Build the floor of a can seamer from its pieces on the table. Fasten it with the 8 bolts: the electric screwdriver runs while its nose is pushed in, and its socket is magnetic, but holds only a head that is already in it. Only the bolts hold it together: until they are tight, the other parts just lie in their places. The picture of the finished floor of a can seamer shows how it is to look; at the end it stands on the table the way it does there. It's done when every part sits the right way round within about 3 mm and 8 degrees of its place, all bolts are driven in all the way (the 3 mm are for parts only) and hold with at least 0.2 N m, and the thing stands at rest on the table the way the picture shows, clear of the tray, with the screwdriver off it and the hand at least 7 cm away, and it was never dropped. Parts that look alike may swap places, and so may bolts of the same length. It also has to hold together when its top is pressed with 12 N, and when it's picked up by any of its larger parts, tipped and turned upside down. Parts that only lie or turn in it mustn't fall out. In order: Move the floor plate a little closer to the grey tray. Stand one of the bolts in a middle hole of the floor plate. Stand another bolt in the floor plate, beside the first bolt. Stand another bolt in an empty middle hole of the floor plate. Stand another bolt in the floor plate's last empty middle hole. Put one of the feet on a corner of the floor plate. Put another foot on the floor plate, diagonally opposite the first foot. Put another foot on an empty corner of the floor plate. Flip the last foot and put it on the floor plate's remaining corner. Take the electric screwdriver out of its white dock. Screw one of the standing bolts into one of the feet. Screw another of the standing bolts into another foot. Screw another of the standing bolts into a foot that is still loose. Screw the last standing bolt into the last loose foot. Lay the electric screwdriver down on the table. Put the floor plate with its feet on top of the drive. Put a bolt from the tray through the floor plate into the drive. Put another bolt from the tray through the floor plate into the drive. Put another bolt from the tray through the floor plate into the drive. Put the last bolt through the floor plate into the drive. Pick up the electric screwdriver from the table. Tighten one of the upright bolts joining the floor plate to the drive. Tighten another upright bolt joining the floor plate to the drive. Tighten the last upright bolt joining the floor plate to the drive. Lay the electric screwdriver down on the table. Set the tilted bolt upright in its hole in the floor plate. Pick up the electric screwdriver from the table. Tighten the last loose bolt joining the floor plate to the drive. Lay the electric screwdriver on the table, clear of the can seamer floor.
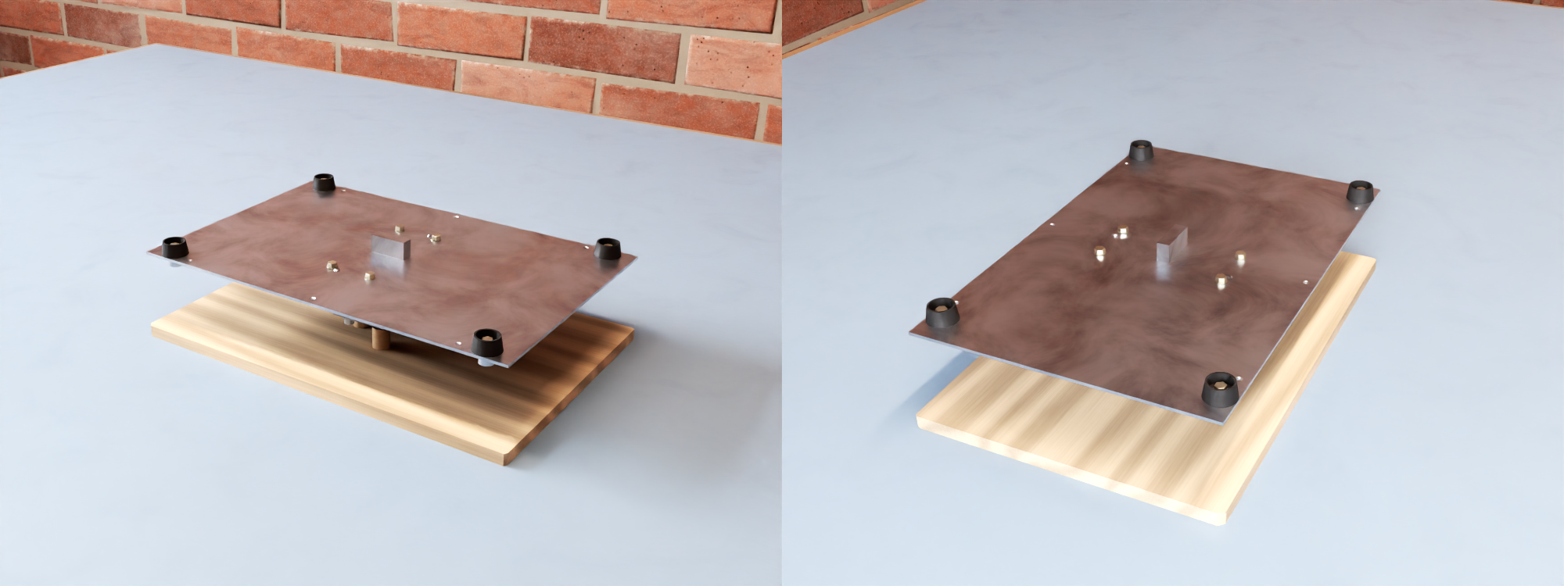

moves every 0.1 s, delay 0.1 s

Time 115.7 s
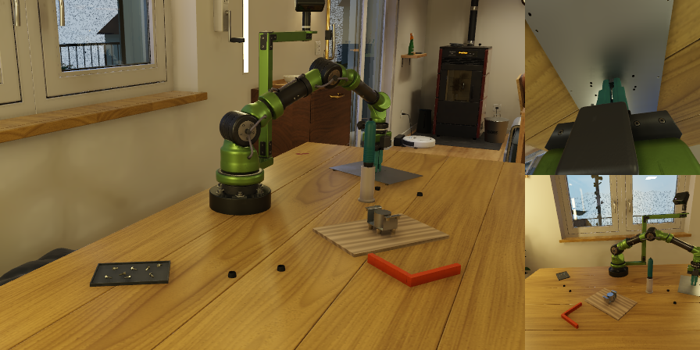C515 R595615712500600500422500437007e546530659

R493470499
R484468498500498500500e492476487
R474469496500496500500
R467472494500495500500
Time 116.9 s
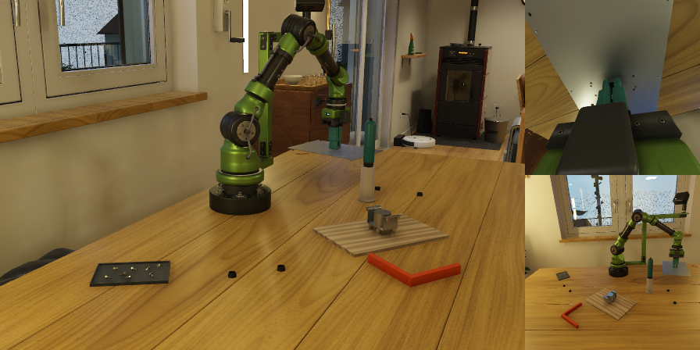C515 R558596704500600501435501424007e524500645

R473520492500495500500
R478519494500496500500
R483517496
R489514497499499501500
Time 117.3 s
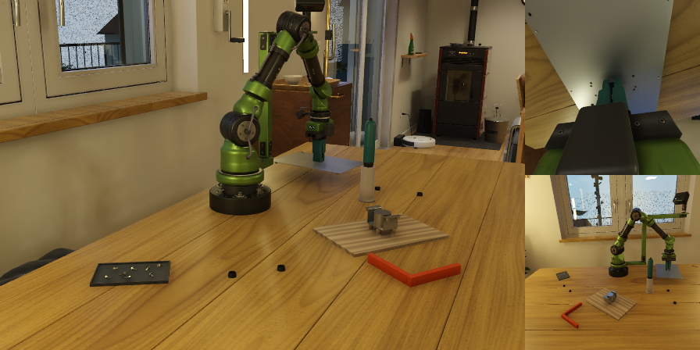C515 R546605700500600501441501420007e522498645

R494511498
R497507499500500500500
R499502499
hold
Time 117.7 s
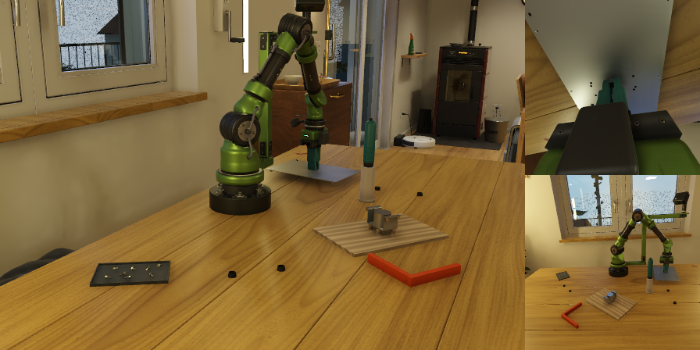C515 R542611699500600500441500419007e523499647

hold
hold
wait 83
R500501501
R500504501
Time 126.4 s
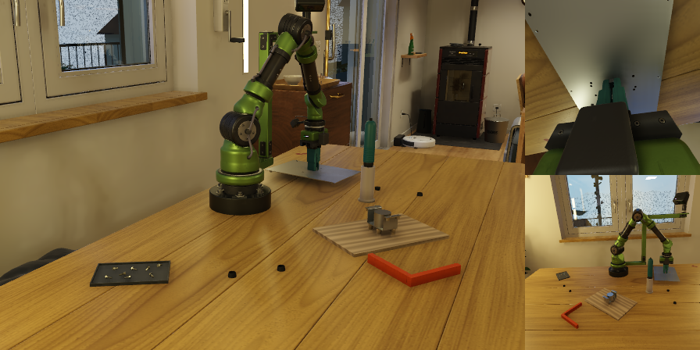C515 R542611699500600500441500419007e523499647

R500505500
R500504500
R500502500
R500501501
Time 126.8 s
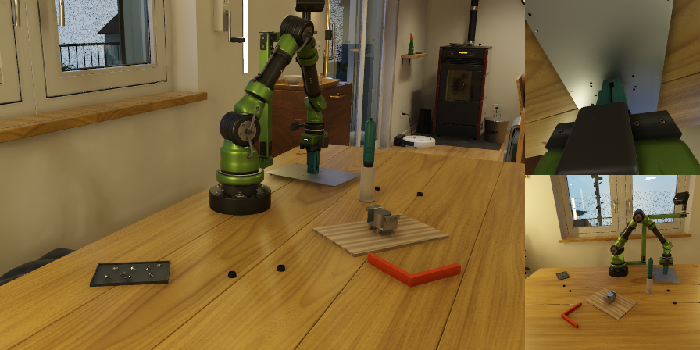C515 R542614699500600500441500419007e524501648

R500501500
R500500500
R500500500
hold
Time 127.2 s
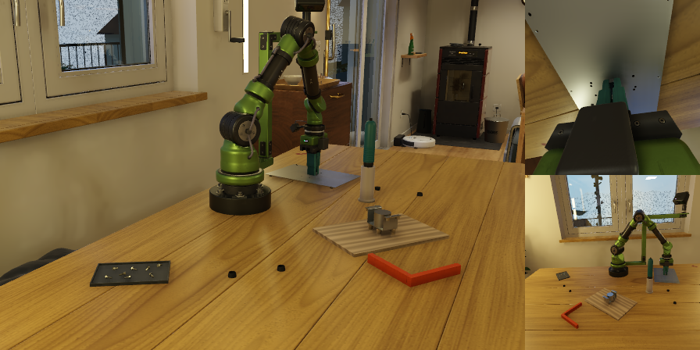C515 R542615699500600500441500419007e525501649

R500499500
hold
hold
R500500500500499500500
hold
hold
Re493498506
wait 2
